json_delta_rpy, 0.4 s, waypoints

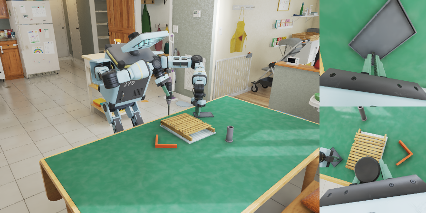R 525 3 267, 46 22 -86, 43 -90 0, 36. L 498 320 23, 1 0 -100, 100 -1 1, 10. Base. Camera 1716 -1017 804, -73 57 -37, 62 78 0

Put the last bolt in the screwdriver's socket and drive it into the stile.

{"right": {"position": {"x": -0.5, "y": -0.1, "z": 1.3}, "rotation": {"roll": 0.0, "pitch": -0.1, "yaw": 0.0}, "grip": 0.24}, "left": {"position": {"x": -0.6, "y": 0.4, "z": -8.3}}, "base": {"forward": 0.2, "left": 0.0, "turn_left": 0.0}}
